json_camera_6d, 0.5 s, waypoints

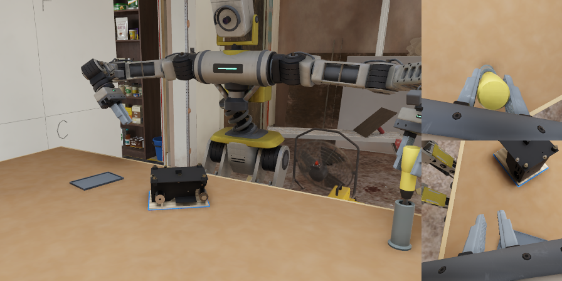R -287 -68 1230, 56 83 -5, -25 11 -96, 20. L 419 57 770, -33 94 11, -34 -22 91, 34. Base. Camera 418, 0 -97 -23
{"right": {"position": [-0.287, -0.068, 1.230], "rotation": [0.791, -0.548, -0.270, -0.249, 0.114, -0.962], "gripper": 0.020}, "left": {"position": [0.419, 0.057, 0.770], "rotation": [-0.881, -0.265, -0.392, -0.339, -0.223, 0.914], "gripper": 0.034}, "base": [0.000, 0.000, 0.000]}

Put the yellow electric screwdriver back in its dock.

{"right": {"position": [-0.287, -0.068, 1.230], "rotation": [0.791, -0.548, -0.270, -0.249, 0.114, -0.962], "gripper": 0.020}, "left": {"position": [0.419, 0.073, 0.774], "rotation": [-0.881, -0.268, -0.389, -0.336, -0.226, 0.915], "gripper": 0.024}, "base": [0.000, 0.000, 0.000]}
